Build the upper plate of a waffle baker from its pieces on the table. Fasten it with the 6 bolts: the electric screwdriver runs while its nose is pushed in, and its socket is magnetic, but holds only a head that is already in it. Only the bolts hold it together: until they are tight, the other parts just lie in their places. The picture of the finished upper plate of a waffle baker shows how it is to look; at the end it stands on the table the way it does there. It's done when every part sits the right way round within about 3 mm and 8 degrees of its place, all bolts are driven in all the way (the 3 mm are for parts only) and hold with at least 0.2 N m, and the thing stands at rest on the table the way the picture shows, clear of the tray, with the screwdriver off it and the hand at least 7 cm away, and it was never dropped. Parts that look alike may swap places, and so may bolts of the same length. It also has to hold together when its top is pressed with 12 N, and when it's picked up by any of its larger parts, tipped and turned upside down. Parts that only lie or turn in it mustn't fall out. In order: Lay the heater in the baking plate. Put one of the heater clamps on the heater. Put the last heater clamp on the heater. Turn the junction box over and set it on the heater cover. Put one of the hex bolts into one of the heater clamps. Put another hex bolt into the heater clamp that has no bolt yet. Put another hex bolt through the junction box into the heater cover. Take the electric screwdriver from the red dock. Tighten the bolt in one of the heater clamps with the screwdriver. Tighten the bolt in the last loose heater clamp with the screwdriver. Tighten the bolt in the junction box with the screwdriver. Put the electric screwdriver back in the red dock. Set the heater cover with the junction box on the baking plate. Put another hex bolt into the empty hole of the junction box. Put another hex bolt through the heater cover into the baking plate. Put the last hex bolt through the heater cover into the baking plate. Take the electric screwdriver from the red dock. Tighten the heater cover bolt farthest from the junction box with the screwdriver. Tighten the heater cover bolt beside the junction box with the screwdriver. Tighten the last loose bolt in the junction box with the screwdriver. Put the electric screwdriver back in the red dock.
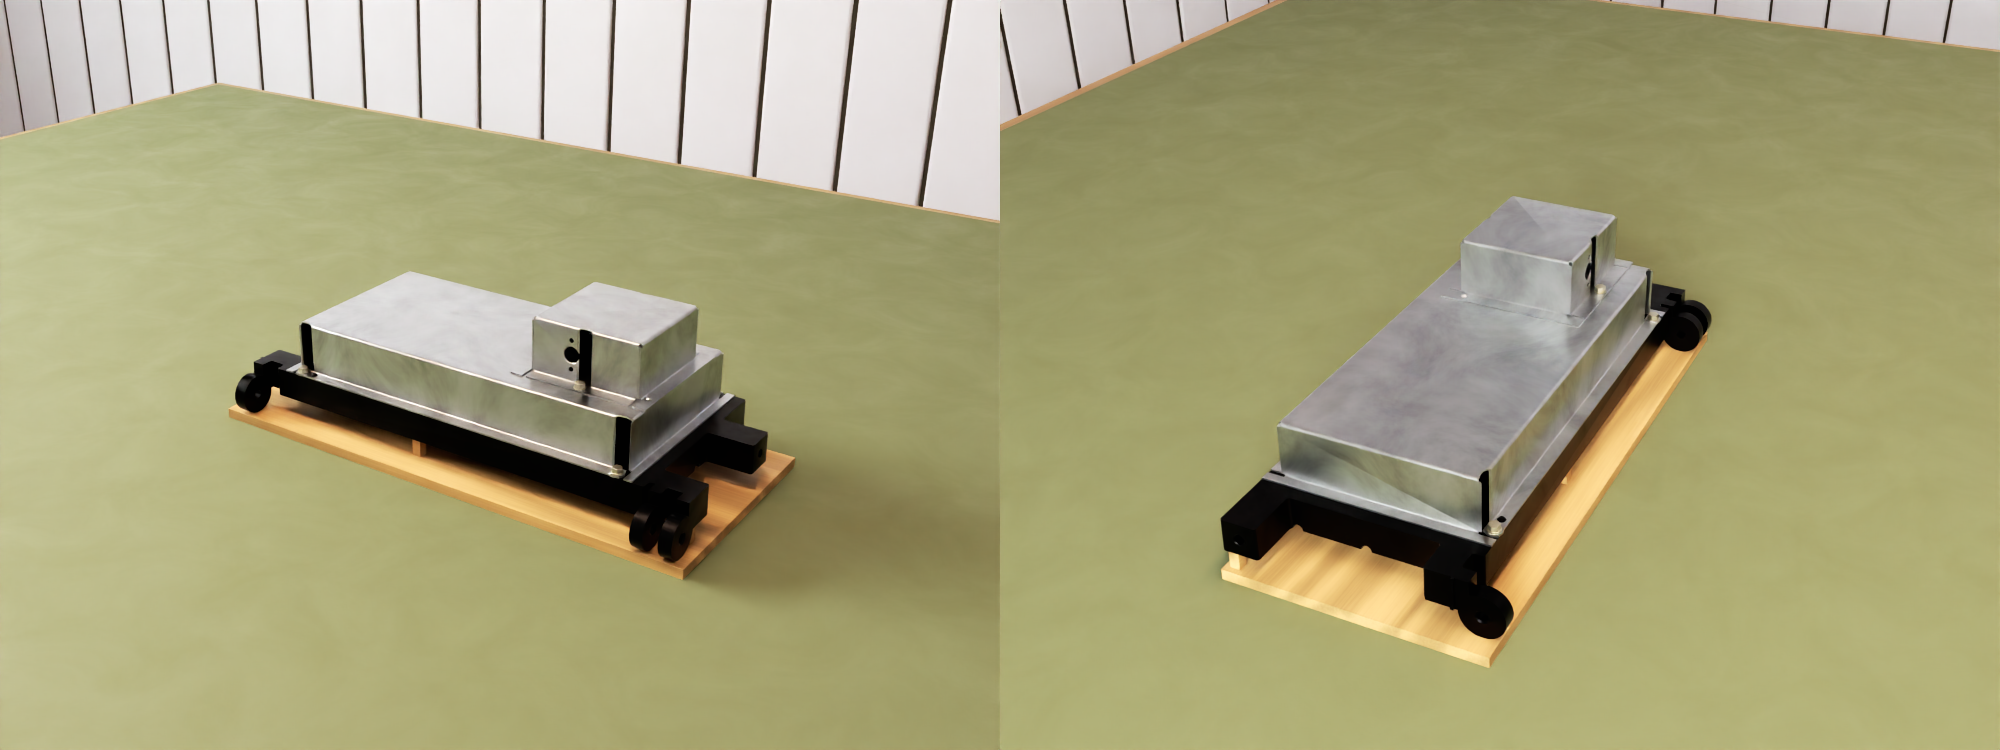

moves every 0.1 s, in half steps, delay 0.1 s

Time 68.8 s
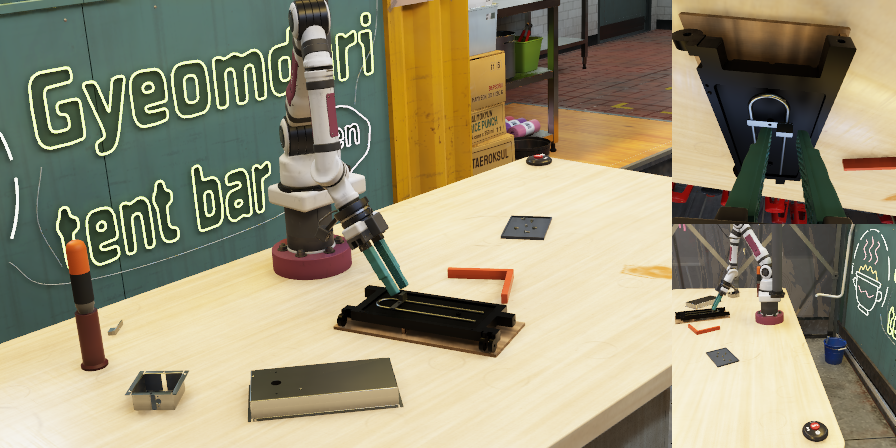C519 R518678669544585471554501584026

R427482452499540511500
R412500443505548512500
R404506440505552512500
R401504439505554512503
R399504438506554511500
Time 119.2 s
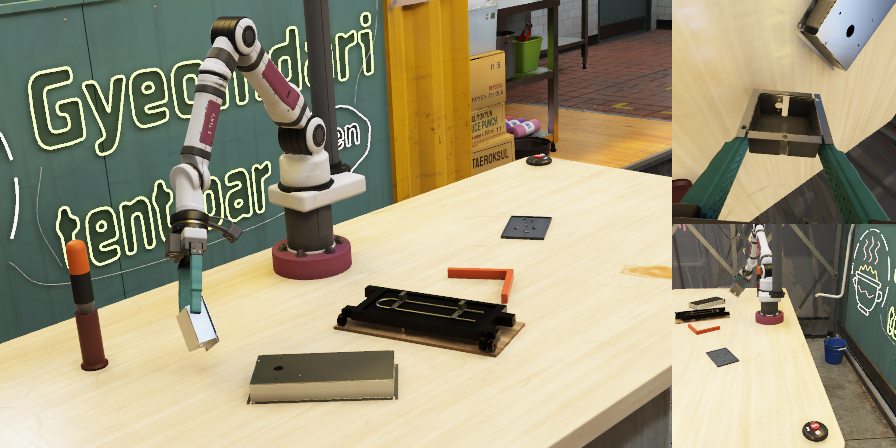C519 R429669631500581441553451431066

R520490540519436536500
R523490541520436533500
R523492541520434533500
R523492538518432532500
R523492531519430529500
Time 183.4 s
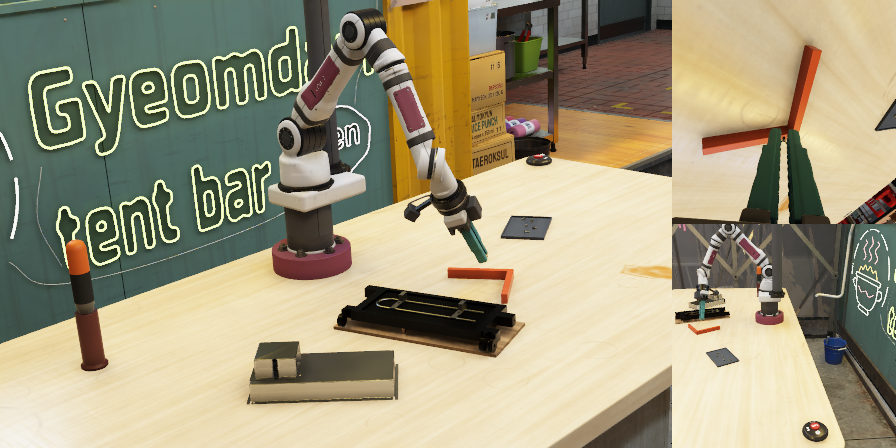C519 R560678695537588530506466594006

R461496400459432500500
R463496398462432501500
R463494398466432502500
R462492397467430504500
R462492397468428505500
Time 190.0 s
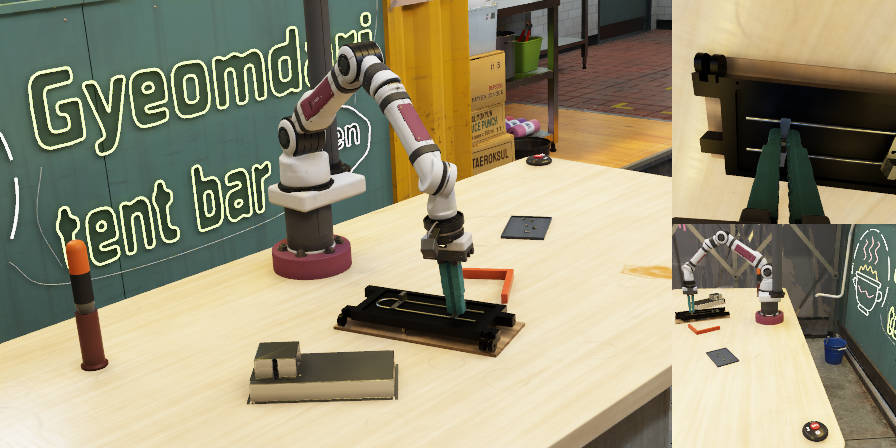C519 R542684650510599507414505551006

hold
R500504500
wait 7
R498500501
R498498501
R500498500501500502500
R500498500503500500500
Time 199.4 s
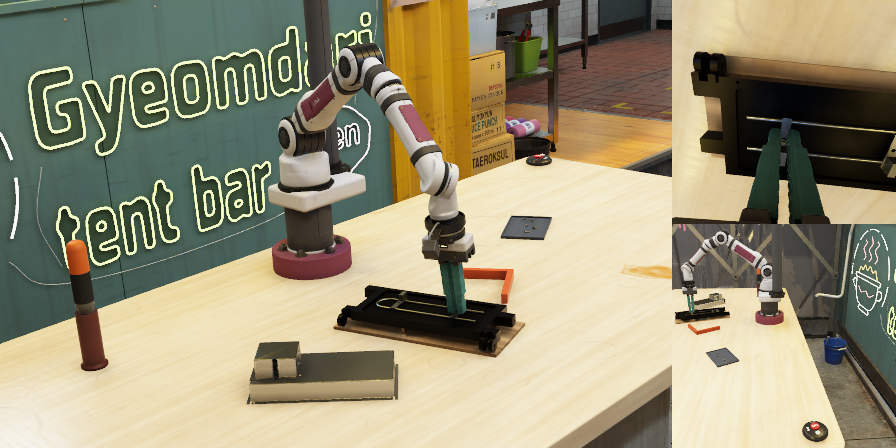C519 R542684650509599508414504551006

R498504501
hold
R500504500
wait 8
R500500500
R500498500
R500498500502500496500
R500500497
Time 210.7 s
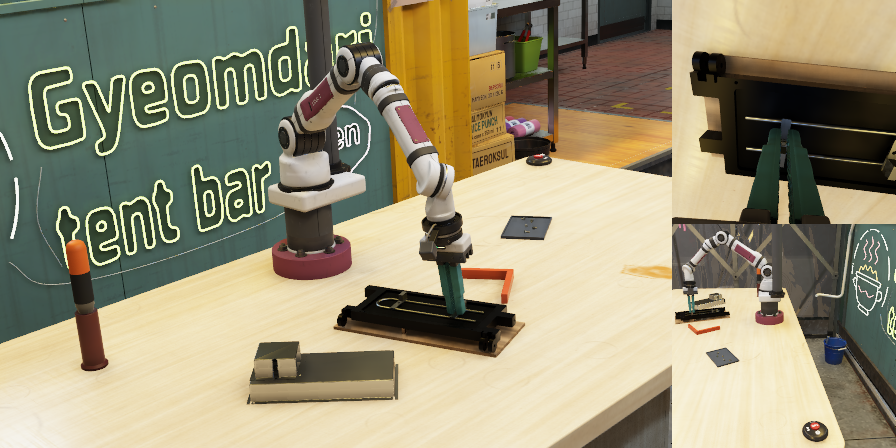C519 R542684650512599509414506551006

hold
hold
hold
hold
hold
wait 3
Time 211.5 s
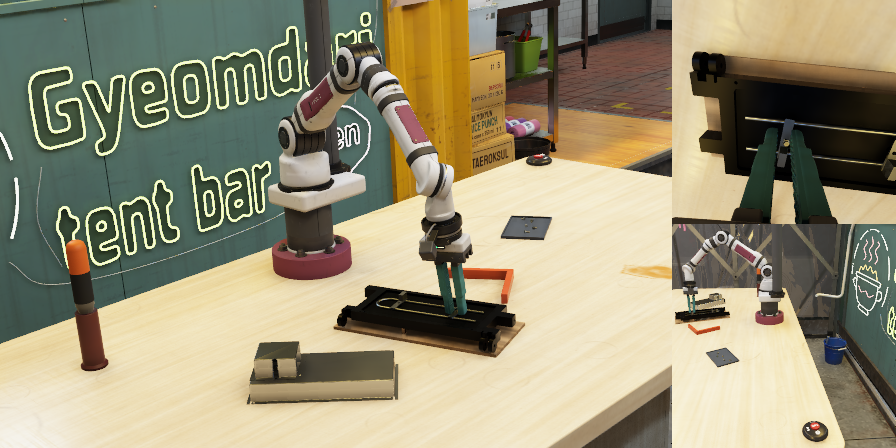C519 R542684650512599508414506551013

hold
hold
hold
hold
hold
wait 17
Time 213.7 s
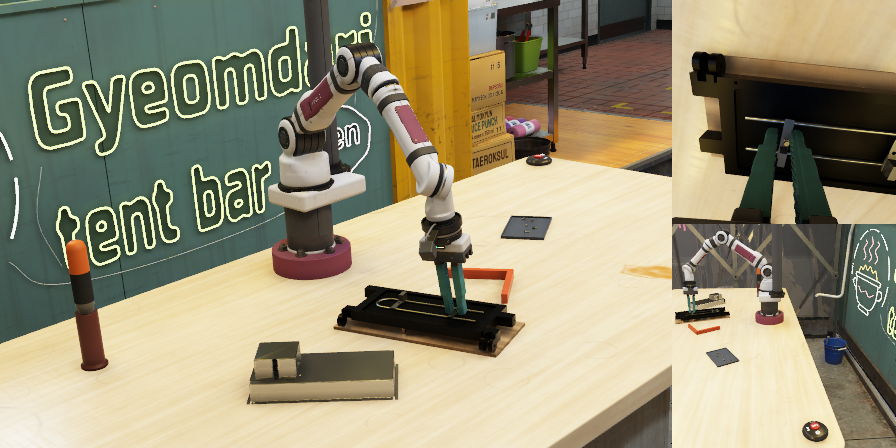C519 R542684650512599508414506551013

hold
hold
hold
hold
hold
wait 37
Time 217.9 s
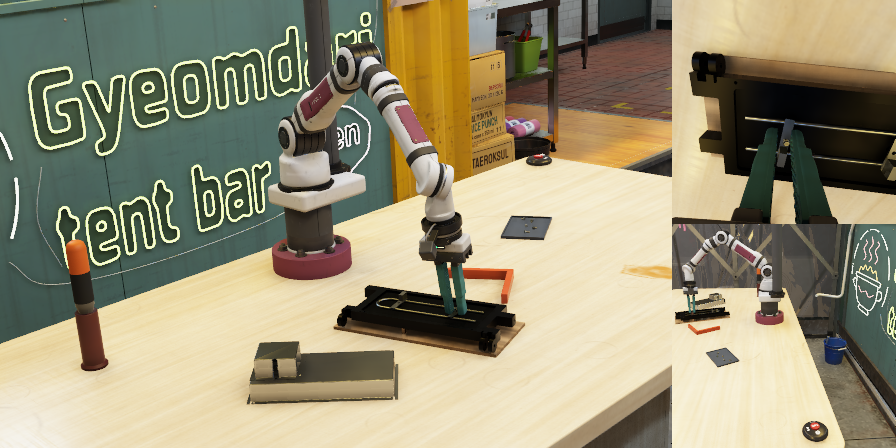C519 R542684650512599508414506551013

hold
hold
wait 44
R500504500501500502496
hold
hold
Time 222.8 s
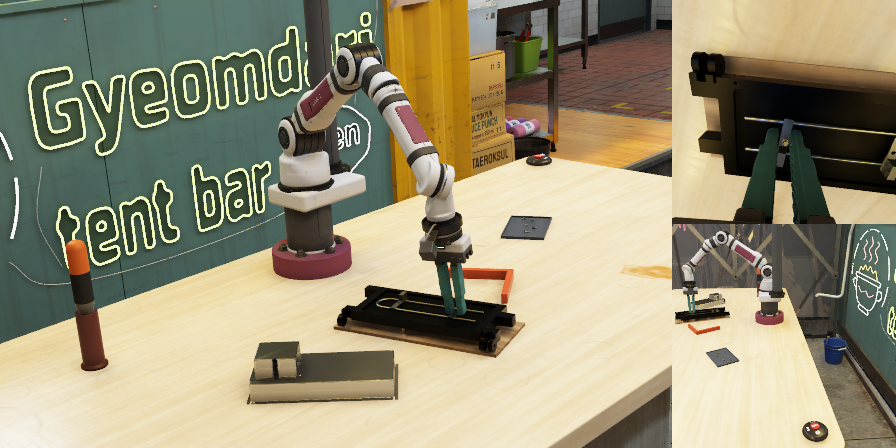C519 R542684650511599509414505551008

hold
hold
hold
R502504499
hold
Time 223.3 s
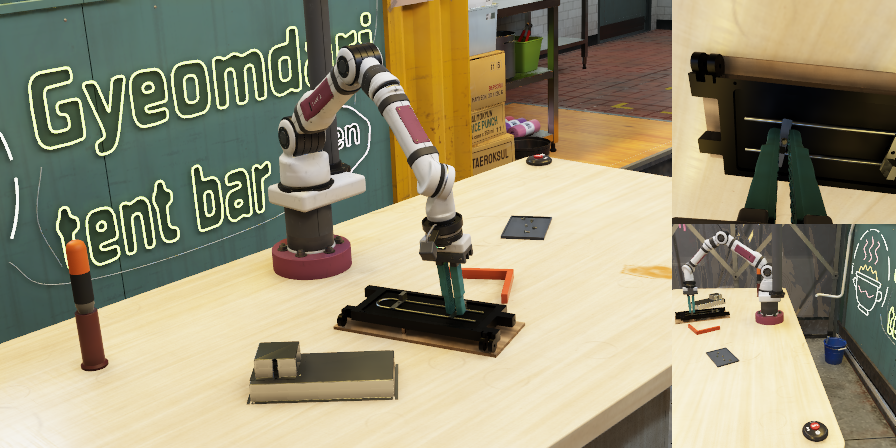C519 R542684650511599509414505551008

hold
hold
hold
hold
hold
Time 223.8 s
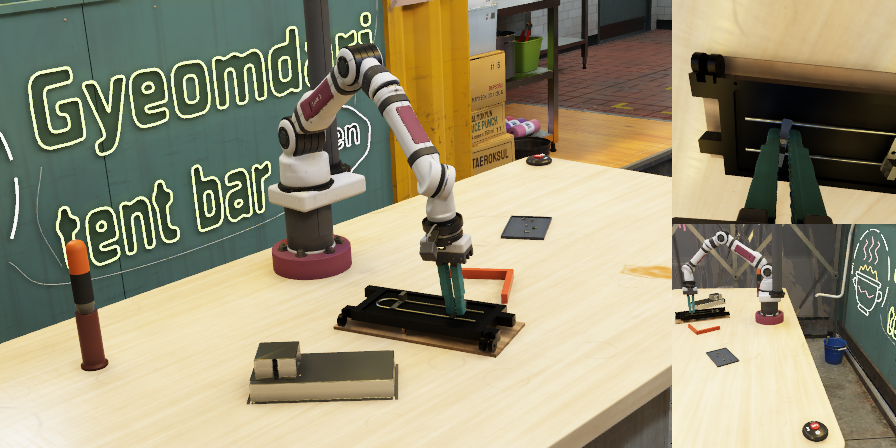C519 R542684650511599509414505551008

hold
hold
hold
hold
hold
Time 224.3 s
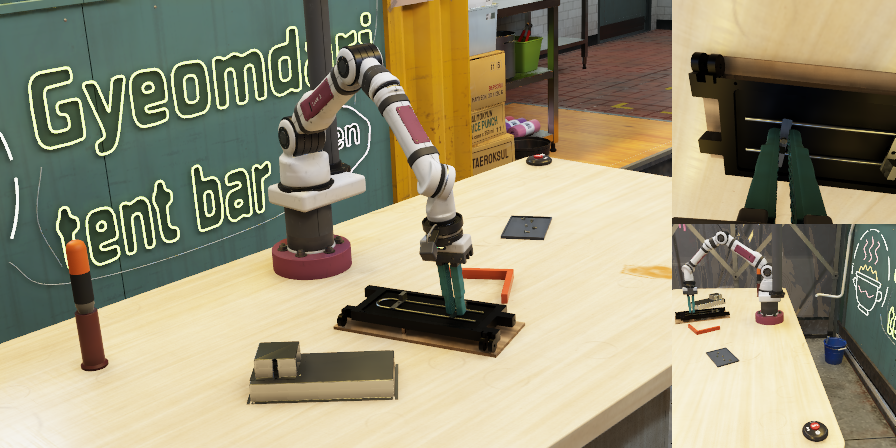C519 R542684650511599509414505551008

hold
hold
hold
hold
hold
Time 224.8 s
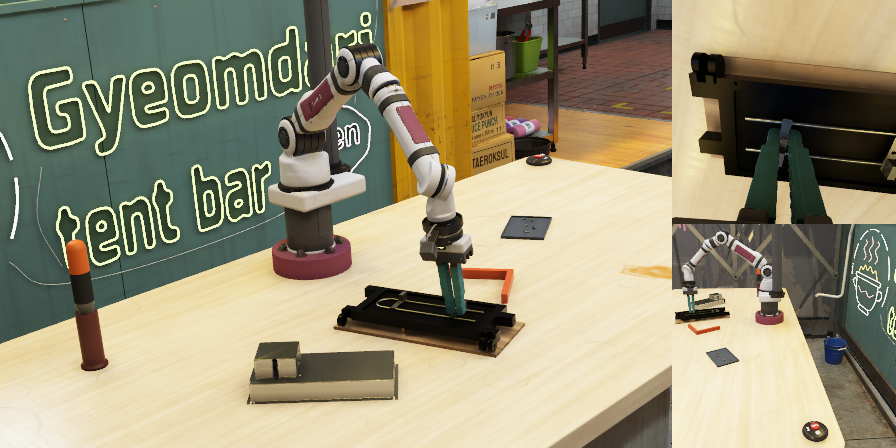C519 R542684649511599509414505551008

hold
hold
hold
hold
hold
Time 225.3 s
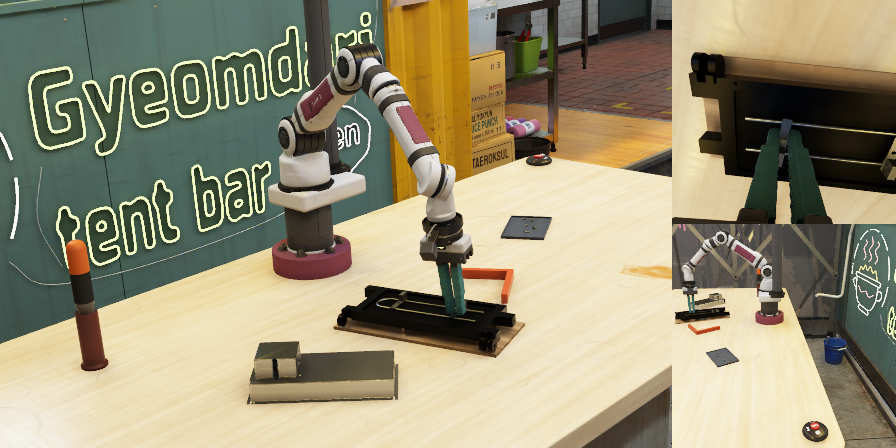C519 R542684649511599509414505551008

hold
hold
hold
hold
hold
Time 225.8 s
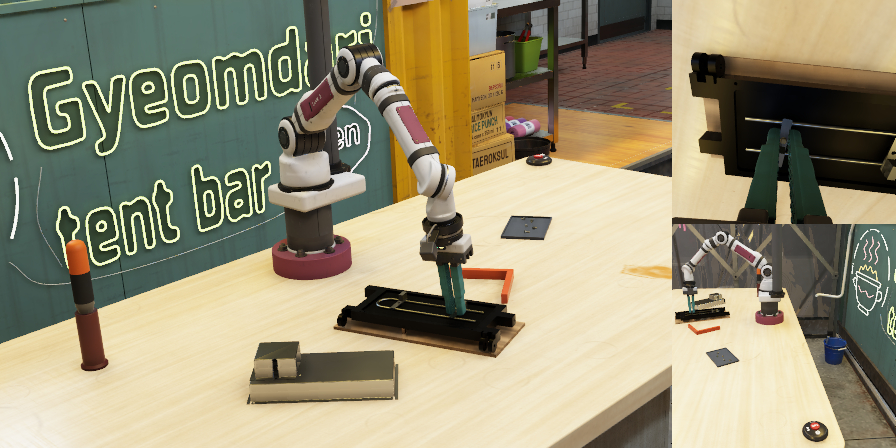C519 R542684649511599509414505551008

hold
hold
hold
hold
hold
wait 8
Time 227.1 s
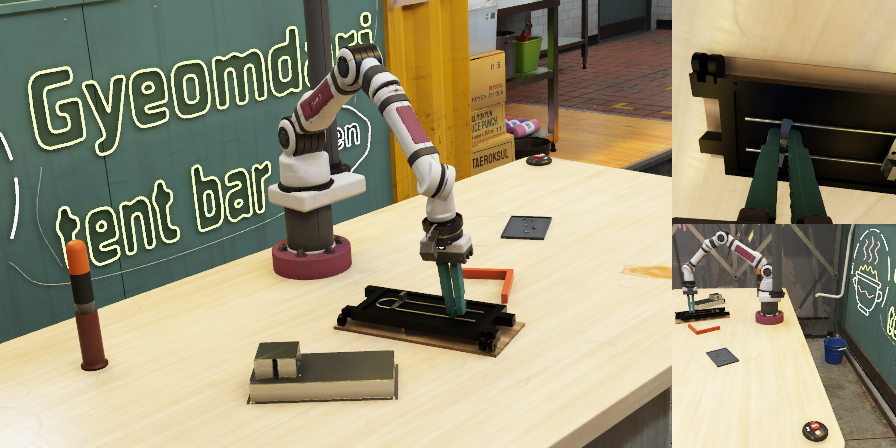C519 R542684649511599509414505551008

hold
hold
hold
hold
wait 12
R500500500
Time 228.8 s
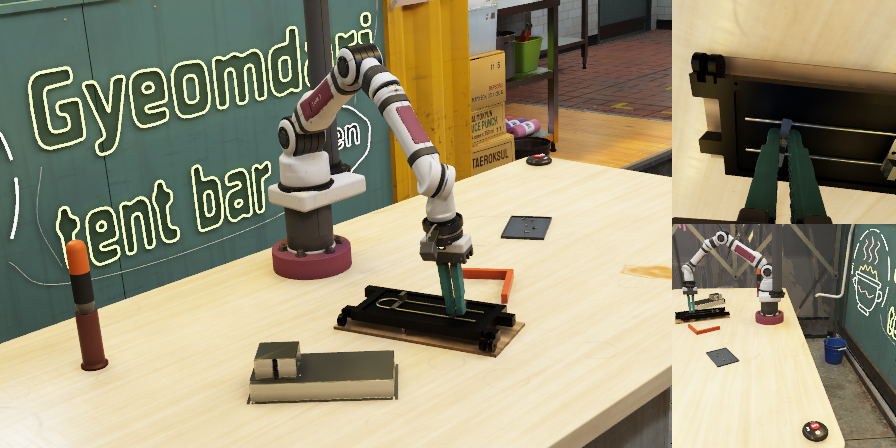C519 R542684649511599509414505551008

hold
R500498500
hold
hold
hold
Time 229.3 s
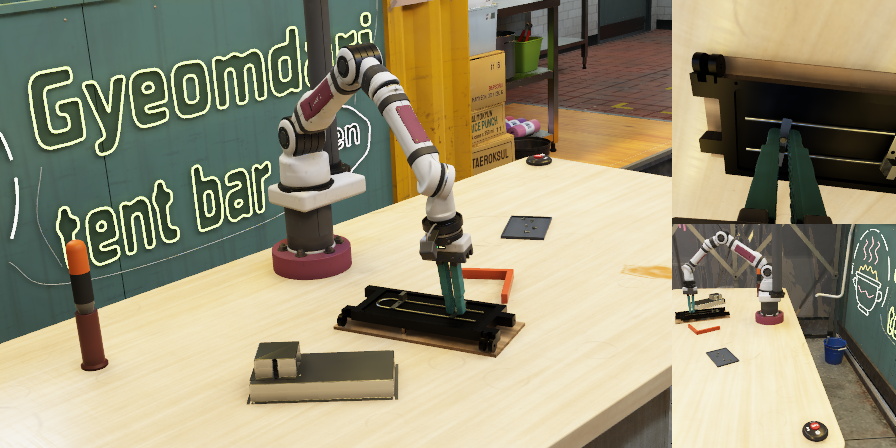C519 R542684649511599509414505551008

hold
hold
hold
hold
hold
hold
hold
R500500500500500500497
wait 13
R499500498
R499498498
R499496498
R500494497
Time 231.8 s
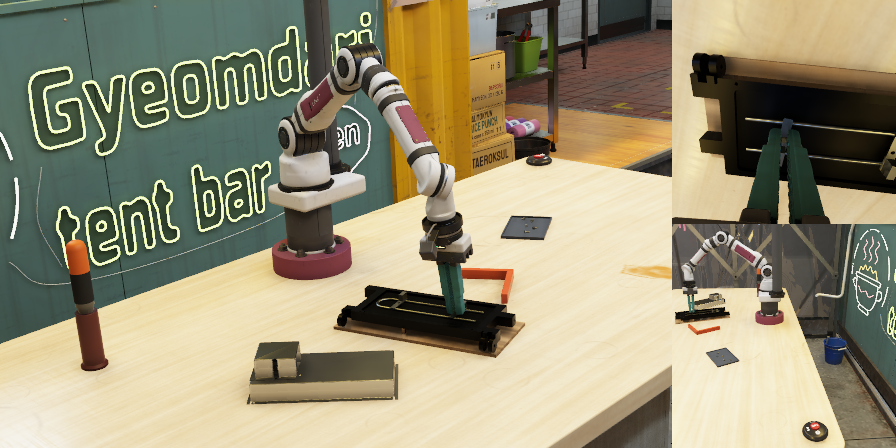C519 R542684649511599509414505551006

R500494497
R500496500
R498496501
R498492501
R499490498
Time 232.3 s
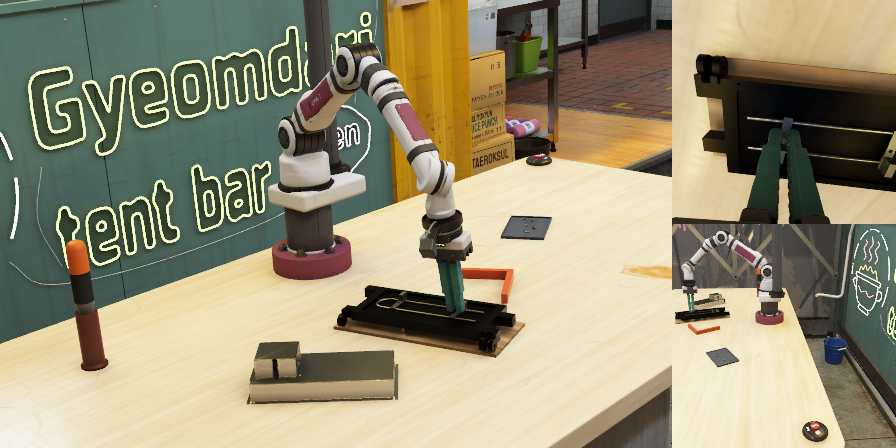C519 R542682649511599509414505551006

R500492497
R502496499
hold
hold
hold
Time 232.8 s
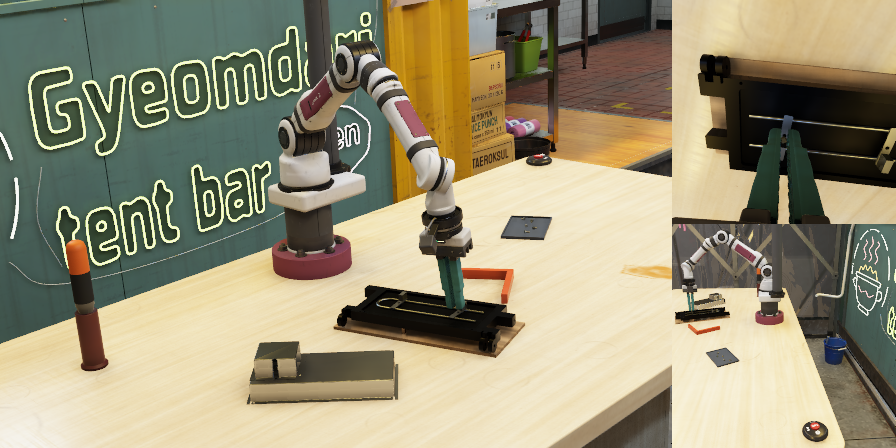C519 R542681649511599509414505551006

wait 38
R499496498
R496480495500502500500
R496464495503508500500
R508460522512528498500
R522464555522546498500
R532482583528558500500
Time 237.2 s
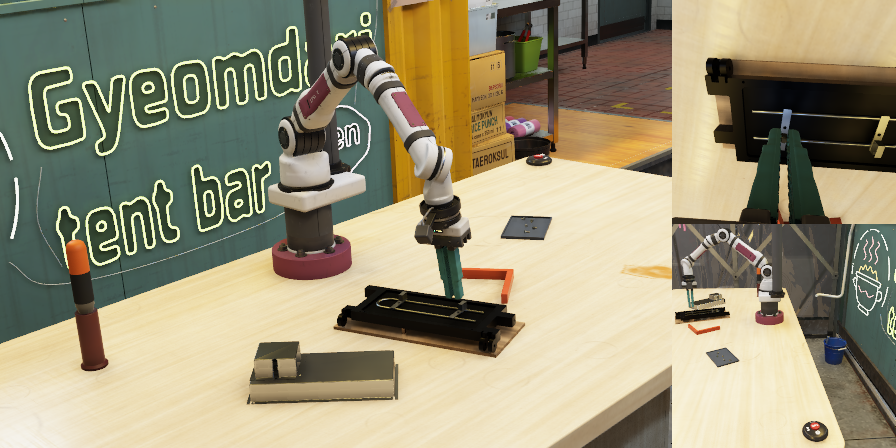C519 R543674651514598512422503562006

R538500596533562502500
R538510603535562505500
R537512607538562508500
R538512609537562511500
R539510608539562512500
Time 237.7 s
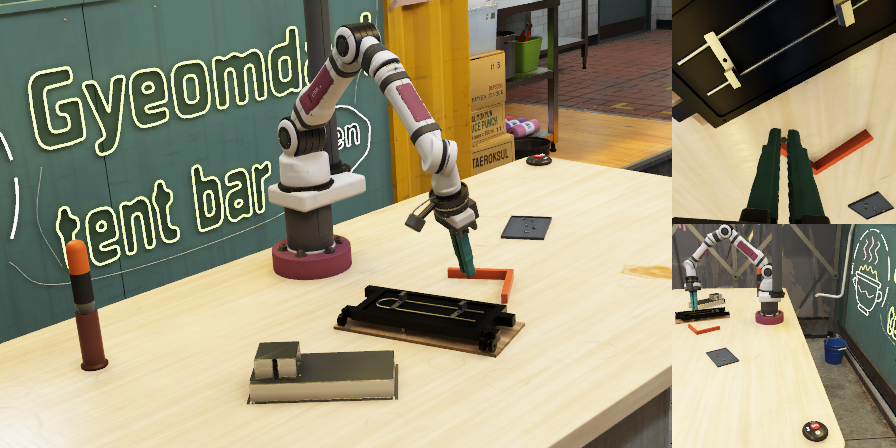C519 R552674677522593530466478592006

R540510605540560514500
R540512605540558517500
R538514606541556518500
R538514606542556520500
R537512604543554521500
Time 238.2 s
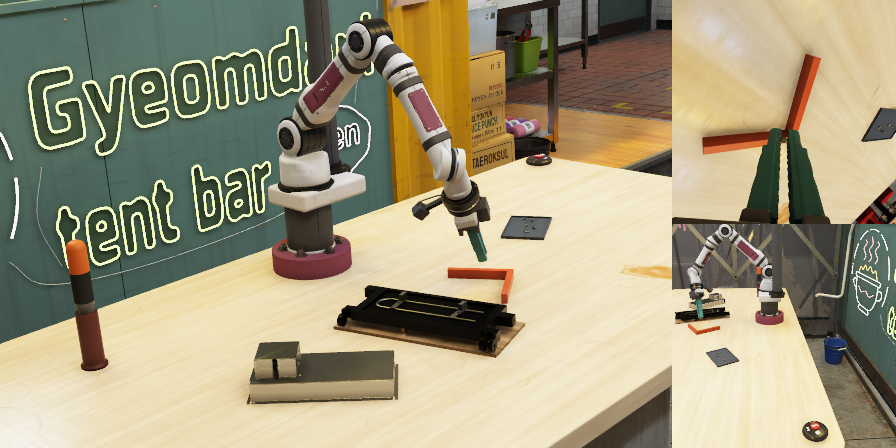C519 R563677704529584547520447582006

R538508603543552524500
R538506603546550527500
R540506605547550529500
R540508602547548532500
R541508601547544532500
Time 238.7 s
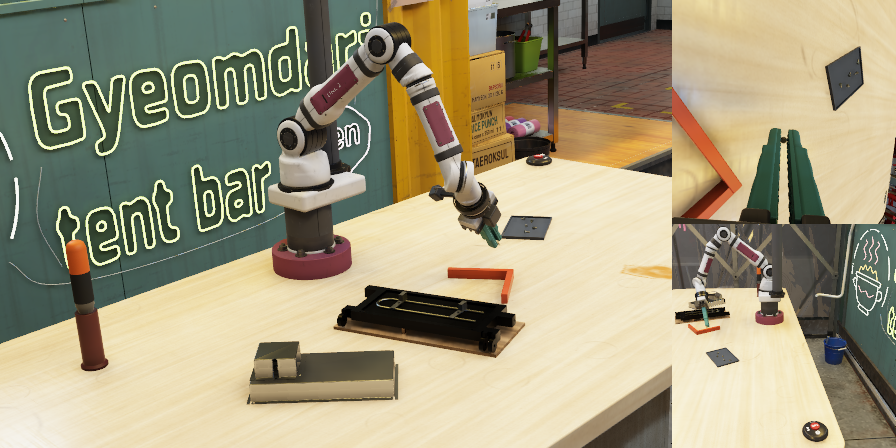C519 R574680730536570562564434538006

R539508600548542533500
R539508600548542536500
R540508602549540537500
R540508602549536537500
R539510600550534539500
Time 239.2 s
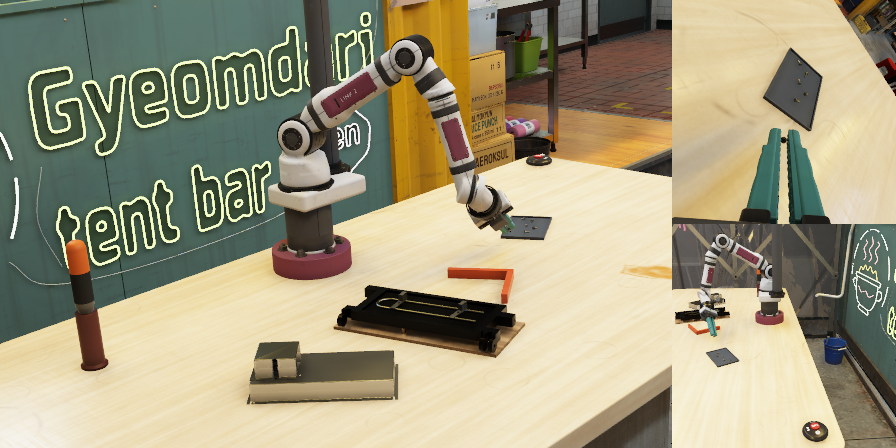C519 R584682756540554574588454485006

R536512597550532542500
R531512588546526540500
R527514576540522532500
R518522553525514521500
R508530532513508510500
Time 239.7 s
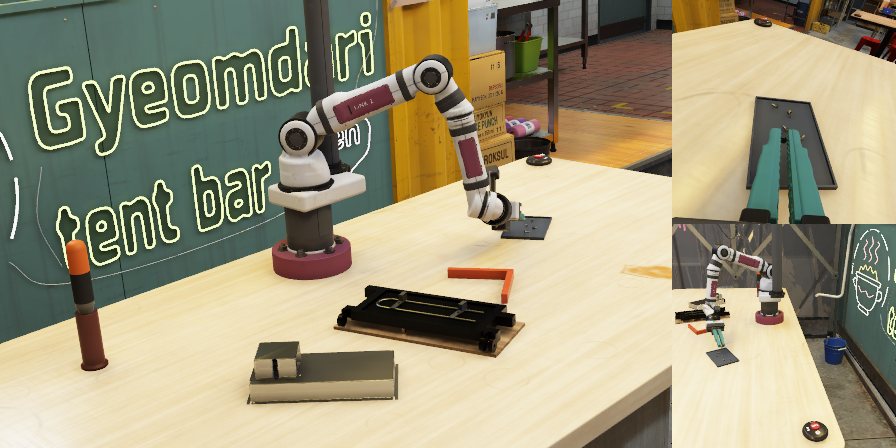C519 R593685779543538582589497454006

R503528516
R501520504501502502500
R500512500
R500508500
hold
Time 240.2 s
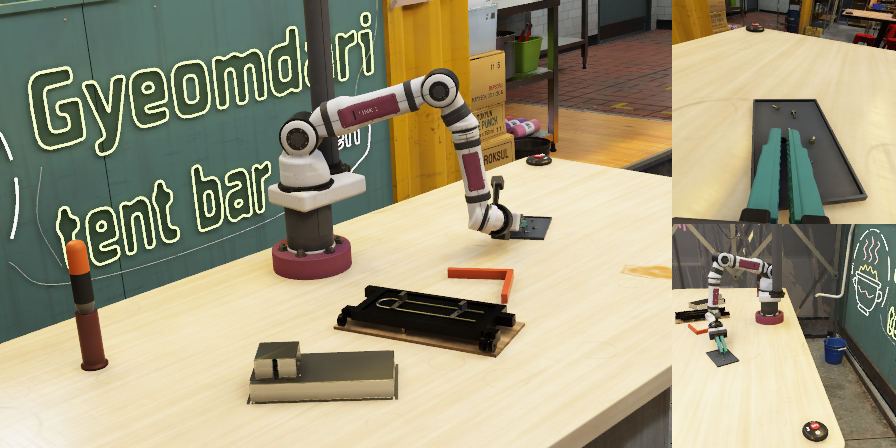C519 R594690781544536582588501452006

R500504500500500500507
hold
hold
hold
hold
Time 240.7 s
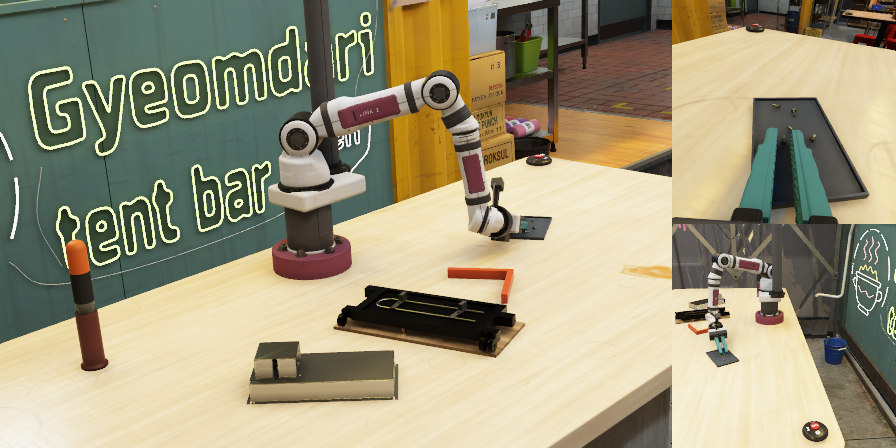C519 R594691781544535582588501452013

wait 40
R500500500500500500496
hold
R500500500500500500496
R500500500500500500497
R500500500500500500497
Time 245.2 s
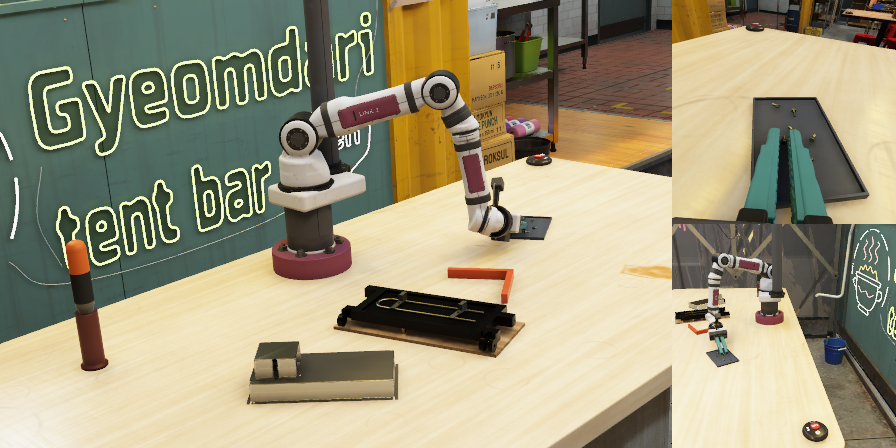C519 R594691781544536582588501452007

hold
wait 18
R500496500499498498500
R499480498493496495500
R493464488484492487500
R480462460471484474500
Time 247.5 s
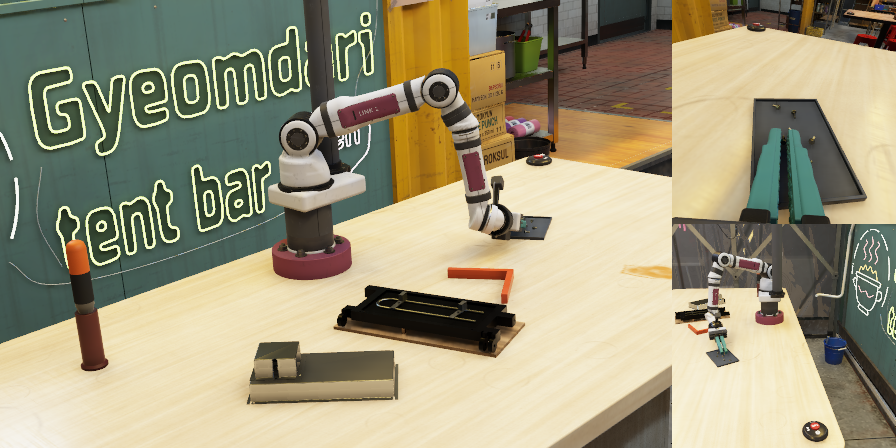C519 R593688781544537582589497454006

R468470430458476465500
R459482412450468458500
R454494403449464457500
R452498397448460460500
R452498397448458462500
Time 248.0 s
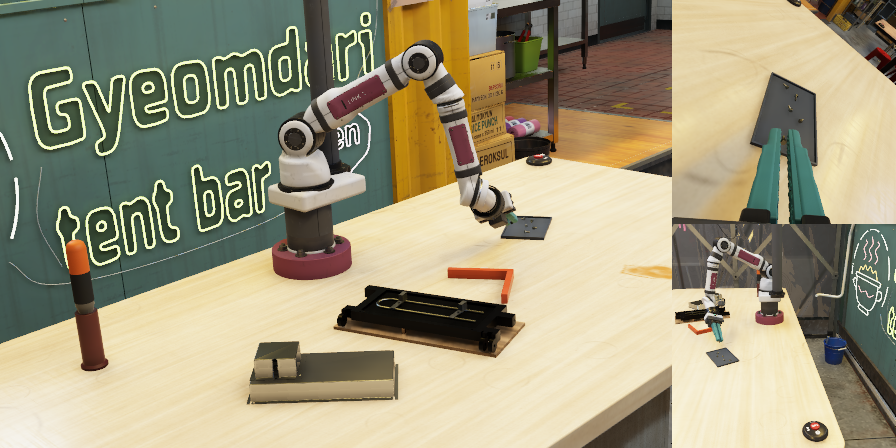C519 R584682761540554574588454486006

R452498397449456464500
R450498399451454465500
R449498397452450467500
R448496395452448470500
R446494397453446471500
